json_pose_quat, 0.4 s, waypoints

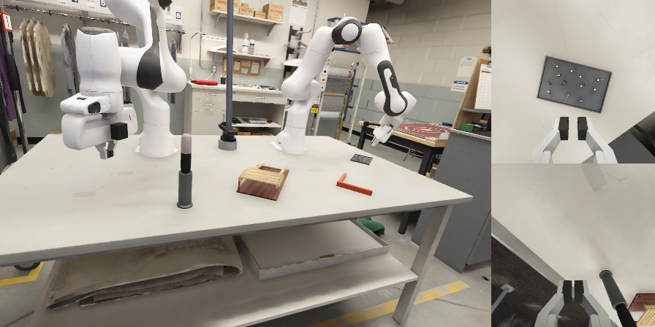R 577 -506 171, 0 1 -100, -80 60 1, 3. L 263 726 101, -23 -31 -92, -79 61 -1, 10. Camera 1292 -425 406, -87 36 -33, 35 93 10
{"right": {"position": [0.577, -0.506, 0.171], "rotation": [0.000, 0.445, -0.896, -0.004], "gripper": 0.003}, "left": {"position": [0.263, 0.726, 0.101], "rotation": [0.174, 0.431, -0.881, 0.088], "gripper": 0.010}}

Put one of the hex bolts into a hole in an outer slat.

{"right": {"rotation": [0.001, 0.446, -0.895, -0.002], "gripper": 0.006}, "left": {"position": [0.248, 0.703, 0.082], "rotation": [0.265, 0.251, -0.929, 0.071], "gripper": 0.022}}
